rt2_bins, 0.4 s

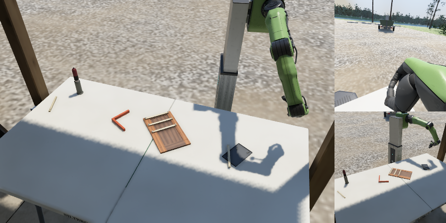R 217 -479 194, -18 44 -88, 83 54 11, 0, tips 18 39 106, 19 52 108, 7 44 68, -10 41 61. Base. Camera -266 -1716 1197, -12 75 -65, 99 15 -1

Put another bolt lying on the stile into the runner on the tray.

0 128 128 128 128 128 128 255 128 128 128 128 128 128 128 128 128 128 128 128 148 128 128
